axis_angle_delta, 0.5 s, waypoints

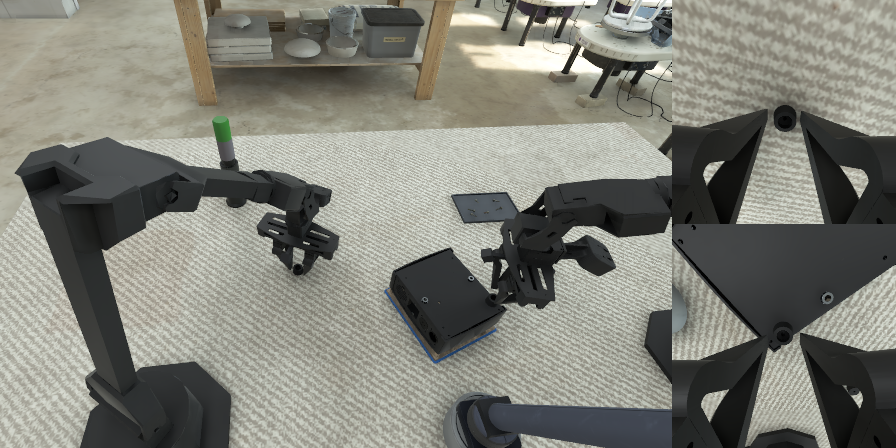R 184 -86 99, 1 1 -100, 97 -25 1, 29. L 334 246 16, 0 0 -100, 50 87 0, 30. Camera -121 261 625, 67 -13 -73, -14 -99 5

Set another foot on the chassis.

right position: 3.0 -6.0 2.8; rotation: 0.04 0.03 -1.00 9.7; gripper: 3.4
left position: 0.0 0.0 -0.1; gripper: 1.8
